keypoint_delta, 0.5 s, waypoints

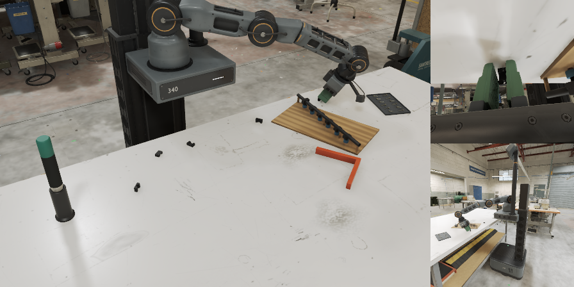R 400 710 1340, -40 88 26, -55 0 -84, 14. Base. Camera 732, 0 57 82, 100 1 0

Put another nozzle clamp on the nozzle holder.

R498498502510503508498503488 B500500500
